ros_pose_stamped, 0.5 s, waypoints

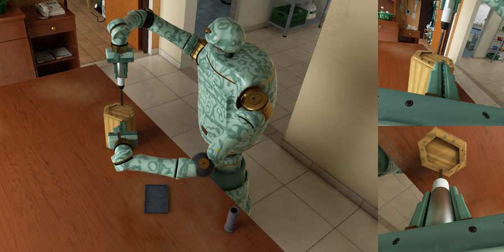R 499 -199 359, 0 0 -100, 99 -17 0, 31. L 553 3 248, -26 -97 0, -97 26 0, 2. Base. Camera 835 1080 1133, -38 -69 -62, -90 42 9
right_pose: {position: {x: 0.4993, y: -0.1991, z: 0.3586}, orientation: {x: -0.765, y: -0.643, z: 0.000, w: 0.000}}
right_gripper: {position: 0.0307}
left_pose: {position: {x: 0.5527, y: 0.0028, z: 0.2480}, orientation: {x: 0.431, y: -0.560, z: 0.430, w: 0.563}}
left_gripper: {position: 0.0022}
base: {forward: 0.0000, left: 0.0000, turn_left: 0.000}

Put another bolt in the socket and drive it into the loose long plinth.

right_pose: {position: {x: 0.5000, y: -0.1992, z: 0.3535}, orientation: {x: -0.765, y: -0.643, z: -0.001, w: 0.001}}
right_gripper: {position: 0.0000}
left_pose: {position: {x: 0.5532, y: 0.0027, z: 0.2477}, orientation: {x: 0.431, y: -0.560, z: 0.429, w: 0.562}}
left_gripper: {position: 0.0044}
